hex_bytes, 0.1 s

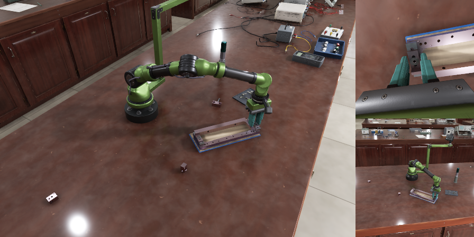R 335 760 895, 0 100 0, -94 1 -33, 27. Camera 1572, -1 63 77, 100 2 0

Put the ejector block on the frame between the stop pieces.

8007FF7C0800800800B64
